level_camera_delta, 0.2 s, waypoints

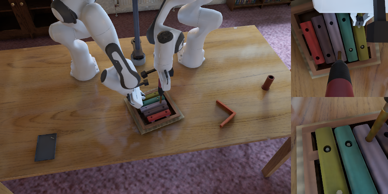R -14 1082 909, 70 71 12, 16 0 -99, 2. L 85 923 874, 0 100 0, -17 0 99, 35. Camera 1137, 0 77 64, 100 0 0

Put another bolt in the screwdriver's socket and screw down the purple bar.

R500502500500500500498 L500503501500500500490
